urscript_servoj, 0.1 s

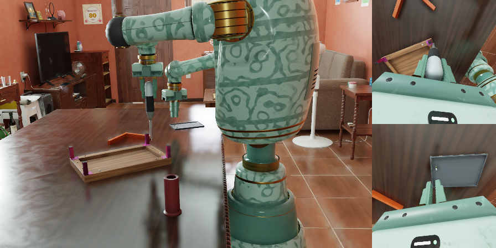R joints 49 52 -62 85 90 -90 -84, 477 -357 66, 3 3 -100, -65 -76 -4, 9. L joints 91 8 -95 90 115 -99 41, 435 -29 223, 1 -3 -100, -95 -30 0, 32. Torso joints 370. Base. Camera -227 1250 483, 36 -90 -26, -93 -37 -3
servoj([0.8627, 0.9117, -1.0768, 1.4903, 1.5765, -1.5675, -1.4731]) # right
rq_move(233) # right
servoj([1.5875, 0.1417, -1.6599, 1.5757, 2.0134, -1.7307, 0.7101]) # left
rq_move(181) # left
set_torso([0.370])
set_base([0.000, 0.000, 0.0000])

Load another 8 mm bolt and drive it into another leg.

servoj([0.8715, 0.8806, -1.0797, 1.3830, 1.5910, -1.5788, -1.4431]) # right
rq_move(232) # right
servoj([1.5805, 0.1422, -1.6611, 1.5740, 2.0087, -1.7270, 0.7048]) # left
rq_move(203) # left
set_base([0.000, 0.000, -0.0005])
